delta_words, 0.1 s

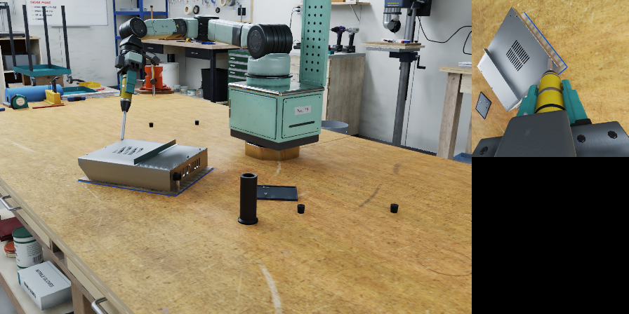R -359 242 1544, -3 87 -50, -58 39 71, 36. Camera 1217, 0 29 96, 100 -1 0

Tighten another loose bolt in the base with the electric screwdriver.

R left 1 up 4 near 6 tipaway 2 close 10
